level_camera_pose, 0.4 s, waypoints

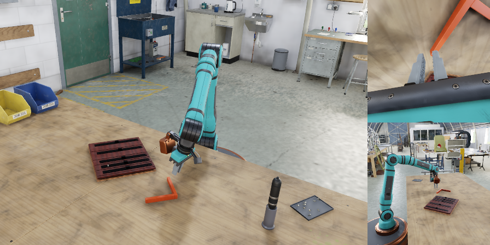R 6 791 1184, -23 96 15, -58 -1 -81, 16. Base. Camera 858, 2 43 90, 100 -5 0
R501698546477596515442499419016 B500500500

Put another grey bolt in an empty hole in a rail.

R542698540461591512469500405016
